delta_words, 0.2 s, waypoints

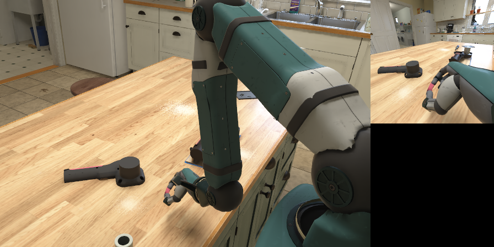R -26 581 674, -66 73 16, 17 -7 98, 10, tips 18 29 107, 18 63 109, 7 44 66. Base. Camera 653, 2 47 88, 100 -4 0

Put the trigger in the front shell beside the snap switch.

R right 12 up 23 away 39 cw 2 tipright 2 close 10t500502499i501495498m500500500 B500500500
